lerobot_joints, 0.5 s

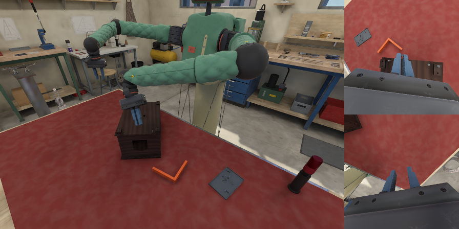R joints 106 71 -110 115 -87 84 -2, 675 -436 1040, 0 1 -100, 71 -71 -1, 30. L joints 95 27 -106 101 67 -104 106, 804 120 1003, 25 56 -79, 59 -74 -33, 6. Torso joints 711. Base. Camera 1141 603 1434, -63 -53 -56, -65 76 1
{"right_j1.pos": 106.2, "right_j2.pos": 71.0, "right_j3.pos": -109.7, "right_j4.pos": 114.6, "right_j5.pos": -87.1, "right_j6.pos": 83.7, "right_j7.pos": -2.3, "right_grip.pos": 27, "left_j1.pos": 95.4, "left_j2.pos": 27.4, "left_j3.pos": -106.2, "left_j4.pos": 101.5, "left_j5.pos": 67.0, "left_j6.pos": -104.5, "left_j7.pos": 106.5, "left_grip.pos": 6, "t1.pos": 710.8, "forward.pos": 0.0, "left.pos": 0.0, "turn_left.pos": 0.0}

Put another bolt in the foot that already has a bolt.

{"right_j1.pos": 107.3, "right_j2.pos": 70.8, "right_j3.pos": -110.8, "right_j4.pos": 114.6, "right_j5.pos": -86.7, "right_j6.pos": 83.5, "right_j7.pos": -2.3, "right_grip.pos": 27, "left_j1.pos": 97.3, "left_j2.pos": 19.2, "left_j3.pos": -109.0, "left_j4.pos": 92.6, "left_j5.pos": 73.1, "left_j6.pos": -103.6, "left_j7.pos": 128.0, "left_grip.pos": 0, "t1.pos": 711.3, "forward.pos": 0.0, "left.pos": 0.0, "turn_left.pos": 0.0}
